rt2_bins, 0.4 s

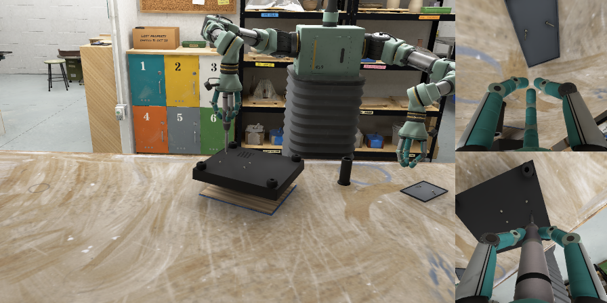R 542 -431 262, 2 -3 -100, -97 -24 -1, 23, tips 0 -19 146, 18 11 146, -17 9 146. L 552 213 106, 22 -8 -97, 65 76 9, 12, tips 0 14 147, 12 -7 147, -12 -7 147. Base. Camera 1805 -383 641, -93 -3 -38, -4 100 1

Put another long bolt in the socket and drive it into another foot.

0 128 128 128 128 128 128 216 128 128 128 128 128 128 128 128 128 137 157 121 112 134 218 234 128 128 128 128 128 128 128 128 128 128 128 128
